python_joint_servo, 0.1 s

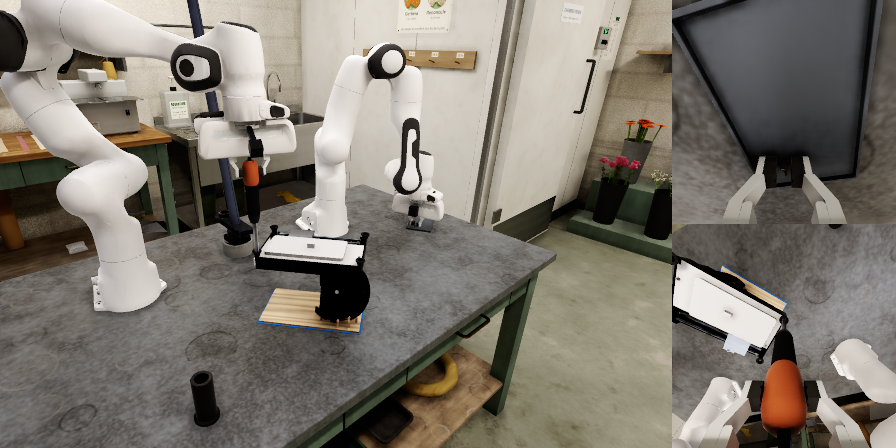R joints 44 -32 -8 140 -5 71 -121, 381 -140 402, 3 0 -100, -34 -94 -1, 34. L joints -56 18 1 163 4 0 -132, 250 645 17, 0 0 -100, 95 30 0, 12. Camera 1133 -550 649, -69 60 -41, 65 76 2
right.servo_j([0.768, -0.557, -0.135, 2.436, -0.095, 1.231, -2.110])
right.gripper.move(0.034)
left.servo_j([-0.985, 0.314, 0.015, 2.838, 0.072, -0.008, -2.303])
left.gripper.move(0.012)

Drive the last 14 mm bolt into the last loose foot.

right.servo_j([0.767, -0.552, -0.133, 2.432, -0.098, 1.240, -2.108])
right.gripper.move(0.000)
left.servo_j([-0.976, 0.312, 0.016, 2.844, 0.075, -0.013, -2.295])
